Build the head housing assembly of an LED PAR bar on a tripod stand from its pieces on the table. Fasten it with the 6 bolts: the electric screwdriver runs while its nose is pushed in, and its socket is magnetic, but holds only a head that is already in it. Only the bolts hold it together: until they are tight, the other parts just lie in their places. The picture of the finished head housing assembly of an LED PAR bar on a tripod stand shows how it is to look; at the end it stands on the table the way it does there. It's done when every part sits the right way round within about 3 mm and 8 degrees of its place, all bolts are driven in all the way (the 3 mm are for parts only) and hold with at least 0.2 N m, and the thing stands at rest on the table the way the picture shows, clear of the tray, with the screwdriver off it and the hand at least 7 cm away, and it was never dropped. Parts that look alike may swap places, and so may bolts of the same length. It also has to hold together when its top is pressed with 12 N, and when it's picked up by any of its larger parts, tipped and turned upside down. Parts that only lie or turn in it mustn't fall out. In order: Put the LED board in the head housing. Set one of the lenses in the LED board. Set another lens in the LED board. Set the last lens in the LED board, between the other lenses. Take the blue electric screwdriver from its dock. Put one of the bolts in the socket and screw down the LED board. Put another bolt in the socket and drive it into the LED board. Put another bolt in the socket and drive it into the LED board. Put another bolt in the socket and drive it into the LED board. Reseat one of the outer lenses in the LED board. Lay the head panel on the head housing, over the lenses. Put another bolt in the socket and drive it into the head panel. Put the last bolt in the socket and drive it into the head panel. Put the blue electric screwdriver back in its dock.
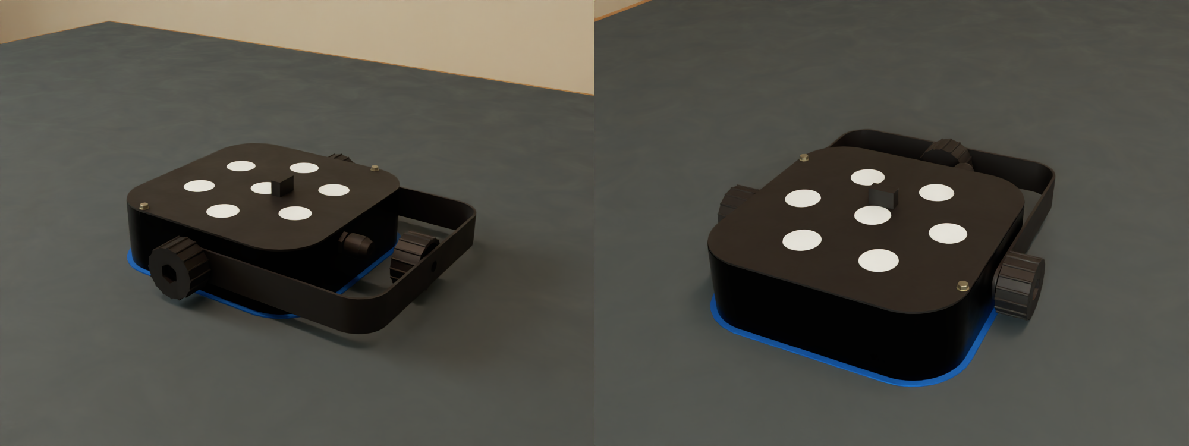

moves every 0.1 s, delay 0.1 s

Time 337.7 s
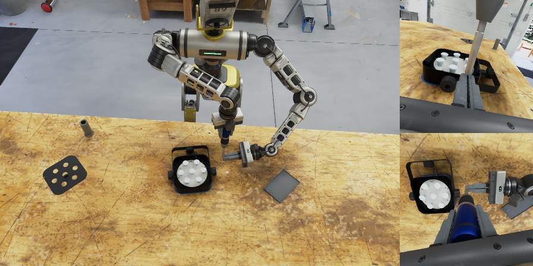C554 R523746428500600500598500520034e463677465 L522790428401514489489500599002e616750484

hold
R500501500
hold
hold
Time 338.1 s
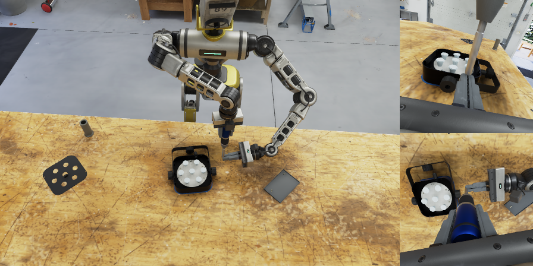C554 R523746428500600500598500517034e463676465 L522790428401513489489500599001e616750484

R500501500500500500500
hold
hold
hold
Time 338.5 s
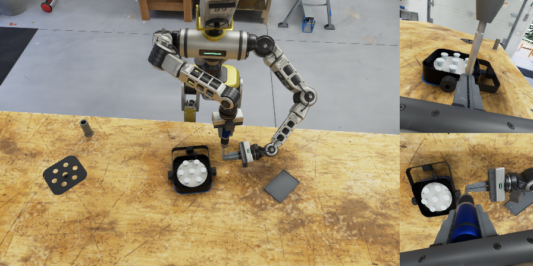C554 R523746428500600500599500517034e463677465 L522790428401513489489500599001e616750484

hold
hold
hold
hold
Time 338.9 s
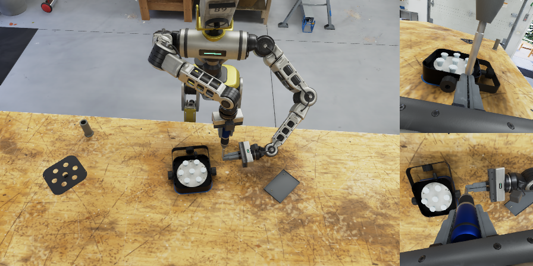C554 R523746428500600500598500517034e463677465 L522790428401513489489500599001e616750484

hold
hold
hold
hold
